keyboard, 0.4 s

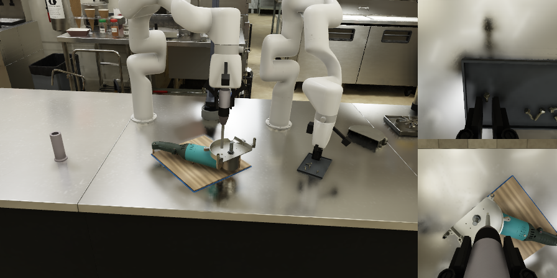R 60 390 967, 0 98 -18, -100 1 5, 38. L 445 643 1075, 0 100 0, -51 0 -86, 11. Camera 674, 1 48 88, 100 -3 0

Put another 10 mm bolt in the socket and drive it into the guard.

R> x38 L> f5 s1
